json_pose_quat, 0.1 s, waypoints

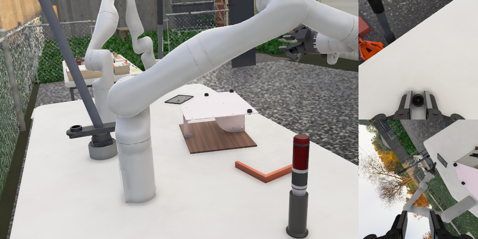R 643 -158 346, -20 98 -10, -53 -19 -83, 32. L 415 743 28, 33 37 -87, 75 -66 0, 16. Camera -79 -1207 510, 28 91 -32, 95 -31 -6
{"right": {"position": [0.643, -0.158, 0.346], "rotation": [0.619, -0.729, 0.143, 0.256], "gripper": 0.032}, "left": {"position": [0.415, 0.743, 0.028], "rotation": [0.104, -0.880, -0.400, -0.234], "gripper": 0.016}}

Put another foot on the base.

{"right": {"position": [0.640, -0.162, 0.347], "rotation": [0.615, -0.733, 0.141, 0.254], "gripper": 0.040}, "left": {"position": [0.415, 0.743, 0.031], "rotation": [0.105, -0.880, -0.398, -0.235], "gripper": 0.001}}
